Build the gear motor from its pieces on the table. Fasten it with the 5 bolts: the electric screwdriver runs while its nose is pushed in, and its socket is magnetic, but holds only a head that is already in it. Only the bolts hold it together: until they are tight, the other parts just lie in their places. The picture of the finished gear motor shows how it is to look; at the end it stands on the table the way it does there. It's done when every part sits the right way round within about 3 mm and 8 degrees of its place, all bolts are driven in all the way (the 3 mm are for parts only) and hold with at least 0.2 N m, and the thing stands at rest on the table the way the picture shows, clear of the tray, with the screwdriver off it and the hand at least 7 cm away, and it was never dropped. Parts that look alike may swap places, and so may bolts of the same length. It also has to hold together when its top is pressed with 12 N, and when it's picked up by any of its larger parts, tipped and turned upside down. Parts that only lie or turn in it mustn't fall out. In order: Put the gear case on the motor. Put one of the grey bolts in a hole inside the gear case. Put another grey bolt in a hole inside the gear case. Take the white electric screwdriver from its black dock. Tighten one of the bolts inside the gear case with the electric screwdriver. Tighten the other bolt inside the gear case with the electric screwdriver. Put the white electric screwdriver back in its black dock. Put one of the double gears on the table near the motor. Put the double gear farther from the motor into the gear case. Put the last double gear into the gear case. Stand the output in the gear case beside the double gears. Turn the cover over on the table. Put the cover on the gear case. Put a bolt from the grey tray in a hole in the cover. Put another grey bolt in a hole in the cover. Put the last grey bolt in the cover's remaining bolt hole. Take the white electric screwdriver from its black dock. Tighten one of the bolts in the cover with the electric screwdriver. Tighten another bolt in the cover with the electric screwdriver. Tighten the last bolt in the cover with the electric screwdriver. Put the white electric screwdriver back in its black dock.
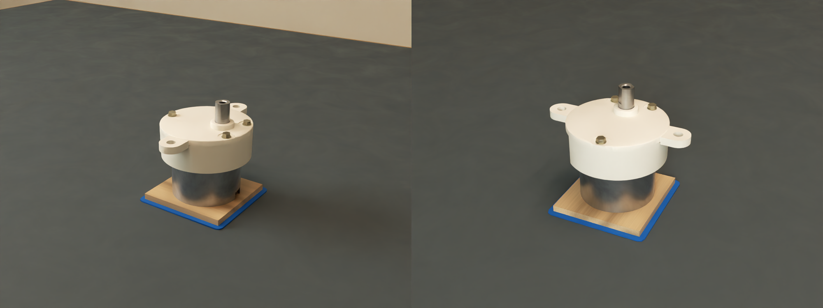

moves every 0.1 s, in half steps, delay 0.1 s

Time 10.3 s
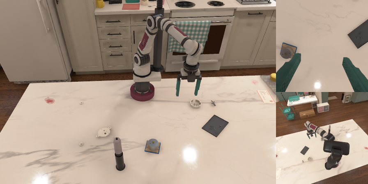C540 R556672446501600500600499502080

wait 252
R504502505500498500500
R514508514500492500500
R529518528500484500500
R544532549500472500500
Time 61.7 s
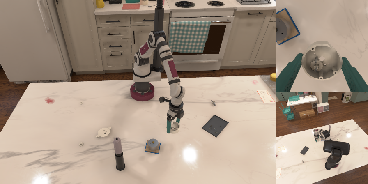C540 R539719432501600500570499572070

R412508457498498504500
R417514463
R430522472
R445526481
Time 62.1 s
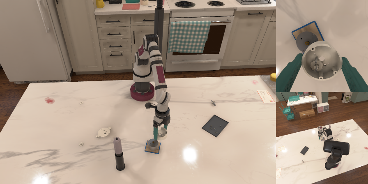C540 R522720423501600500569500573070

R467526488
R485518494
R496510498
R500504500
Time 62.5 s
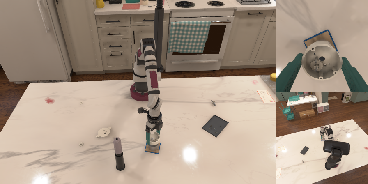C540 R514725420500600500569500573070

hold
hold
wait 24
R500506500
R500514497500498497500
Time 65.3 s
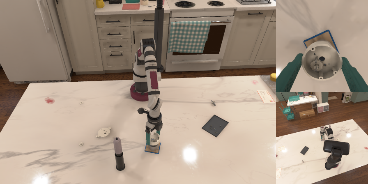C540 R514726420500600499569501573070

R500520497
R500520500
hold
R500504500
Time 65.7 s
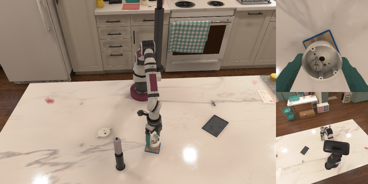C540 R514729420501600500568500573070

hold
hold
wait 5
R502502499
hold
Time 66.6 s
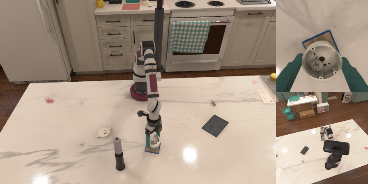C540 R514730420501600500568500573070

R502502499
R502502499
R502504499
R502506499
R502508499
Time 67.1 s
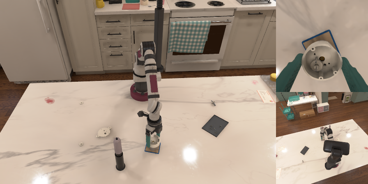C540 R514730420501600500568500573070

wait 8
R502502499
R500500500
hold
R499500498
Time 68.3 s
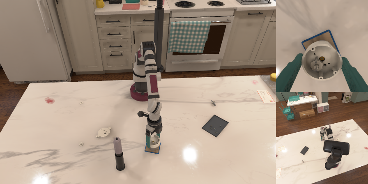C540 R514730420501600500568500573070

hold
R500500500
R501498502
hold
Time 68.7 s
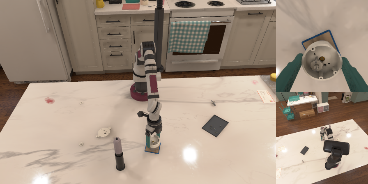C540 R514730420501600500568500573070

R503500500
R500502500
hold
R499502498
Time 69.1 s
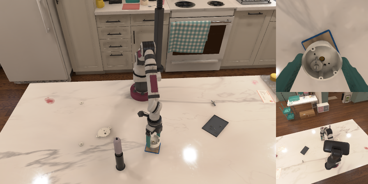C540 R514730420501600500568500573070

R499500496
hold
hold
R502500496
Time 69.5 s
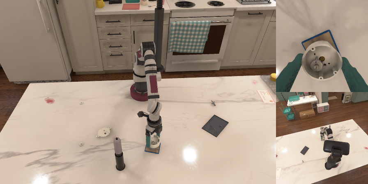C540 R514731420501600500568499573070

hold
R500498497
R499500498
R499504498
R502506499
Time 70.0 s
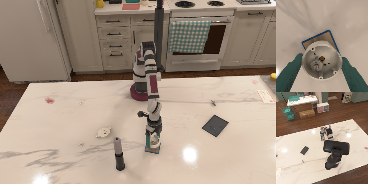C540 R514731420501600500568499573070

R502506499500500500500
hold
hold
hold
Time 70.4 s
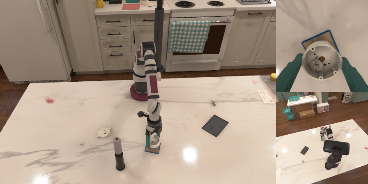C540 R514731420501600500568499573070

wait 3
R502504499
R502502499
R502500499
R501500502
hold
hold
R500502497
R501502494
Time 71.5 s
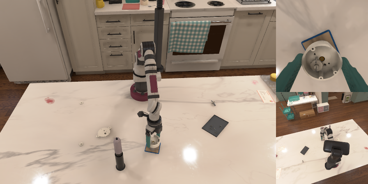C540 R514731420501600500568499573070

hold
R502500496
hold
R500498497
hold
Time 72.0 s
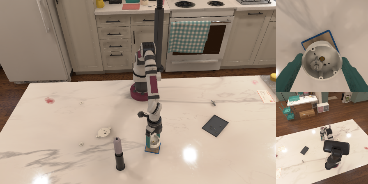C540 R514731420501600501568499573070

R497498500
hold
R497498497
hold
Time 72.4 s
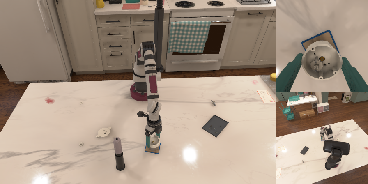C540 R514731420501600500568499573070

R499500498
hold
R502504499
R502506499
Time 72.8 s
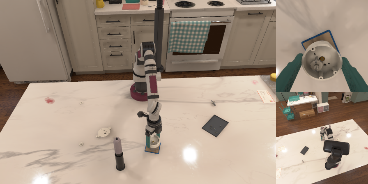C540 R514731420501600500568499573070

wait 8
R500502497
R500504497
R500504497499498498500
R500502497499496498500
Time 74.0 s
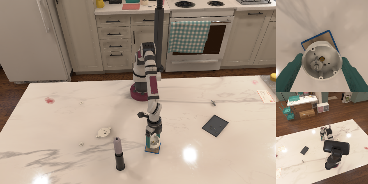C540 R514732420501600500568499573070

hold
R499502498498496501500
R499502498498498501500
R499502498500502500500
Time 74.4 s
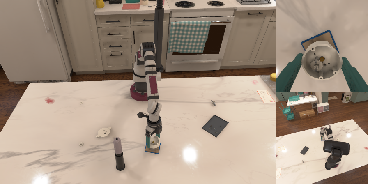C540 R514732420501600500567499574070

hold
R499502498500504500500
R500502497498506501500
hold
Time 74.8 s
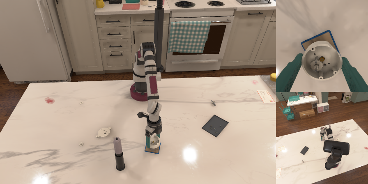C540 R514732420501600500569499573070

hold
R499502498499500498500
R499500498499498498500
hold
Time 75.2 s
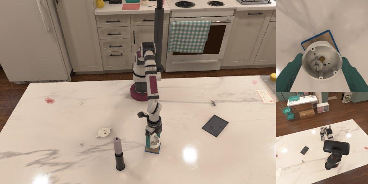C540 R514732420501600500569499572070

hold
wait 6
R500500497500500500514
hold
hold
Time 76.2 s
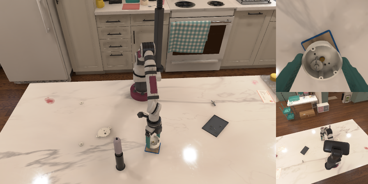C540 R514731420502600500568499573078

hold
R498498501
R498480501
R498458501
R499448498
